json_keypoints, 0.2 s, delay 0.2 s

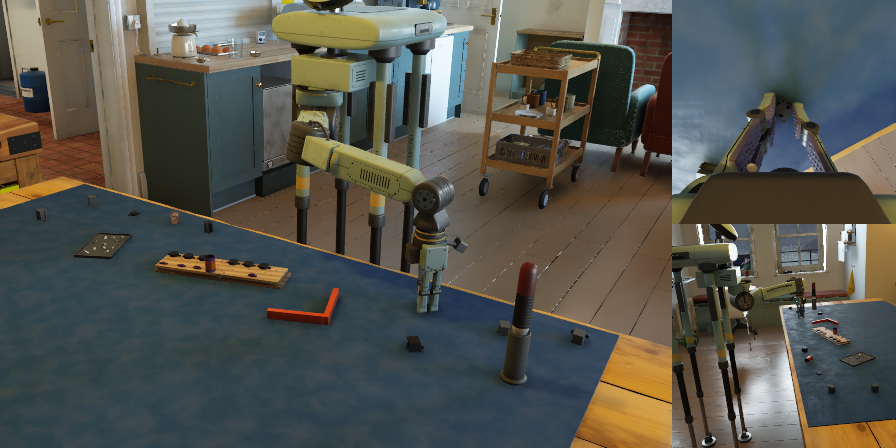R 599 530 19, -1 0 -100, -68 -73 0, 21. Base. Camera 1797 1035 707, -79 -49 -37, -53 85 2
{"arm": {"points": [599.5, 530.3, 138.7, 612.6, 545.5, 18.6, 584.6, 515.5, 18.8]}, "base": [0.0, 0.0, 0.000]}

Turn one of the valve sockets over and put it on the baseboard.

{"arm": {"points": [605.7, 525.8, 179.6, 615.7, 537.4, 59.6, 593.9, 514.7, 59.7]}}
